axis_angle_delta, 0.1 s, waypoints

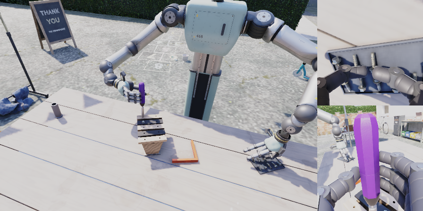R 499 -260 265, 33 94 -1, 94 -33 0, 21, tips 0 -21 144, 23 18 146, 0 18 146, -23 18 146. L 468 409 22, 4 -13 -99, -31 94 -14, 5, tips 0 12 129, 23 -102 129, 0 -10 131, -23 -103 129. Base. Camera 1213 66 807, -75 -24 -61, -33 94 3

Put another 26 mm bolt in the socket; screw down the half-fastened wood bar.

right position: -0.1 0.0 1.8; rotation: -0.39 0.89 -0.22 0.3; gripper: 0.6; thumb: 0.0 2.9 -1.4; index: 0.0 -1.8 -0.7; middle: 0.0 -1.7 -0.6; ring: 0.0 -1.8 -0.8
left position: -0.5 -0.2 -1.0; rotation: -0.26 -0.38 0.89 0.6; gripper: 0.5; thumb: 0.0 0.0 0.0; index: 0.0 0.0 0.0; middle: 0.0 0.0 0.0; ring: 0.0 0.0 0.0
base: 0.0 0.0 0.0
